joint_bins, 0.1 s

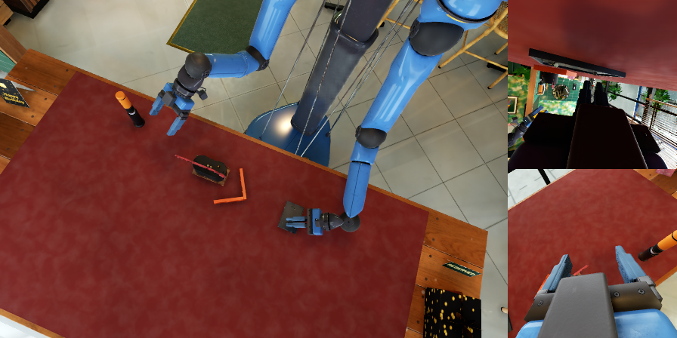R joints 9 12 119 -2 -83 2, 612 -305 293, 72 -15 -67, -20 -98 0, 84. L joints 26 15 58 66 -75 78, 572 237 38, 50 -73 -46, 82 57 -1, 11. Torso joints 707. Base. Camera 820 144 1154, -29 -13 -95, -59 80 7

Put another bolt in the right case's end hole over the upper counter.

128 128 128 128 128 128 228 128 129 124 129 129 126 29 128 128 128 128
